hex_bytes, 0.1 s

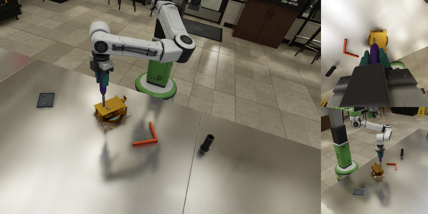R -166 573 730, 1 100 0, -77 1 63, 30. Base. Camera 846, 12 68 73, 99 -17 0

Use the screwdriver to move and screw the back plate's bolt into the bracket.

7007F68067E78057FFFD6800800800
